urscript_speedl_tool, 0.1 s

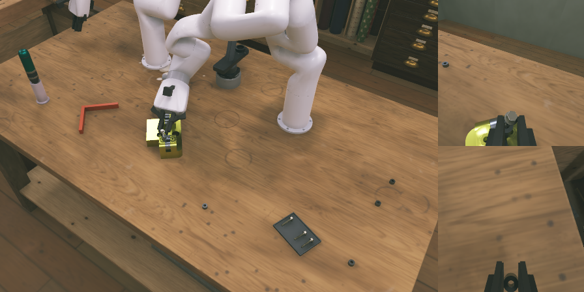R -632 878 1595, -30 91 -29, -69 0 73, 15. L -168 847 901, -22 47 -85, -97 -10 20, 13. Camera 947, 0 72 69, 100 -1 0

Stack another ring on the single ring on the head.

speedl(in_tool([0.000, 0.000, 0.000, 0.00, 0.00, 0.00]), a=5) # right
rq_move(231) # right
speedl(in_tool([-0.007, -0.002, 0.007, 0.00, 0.00, 0.00]), a=5) # left
rq_move(236) # left
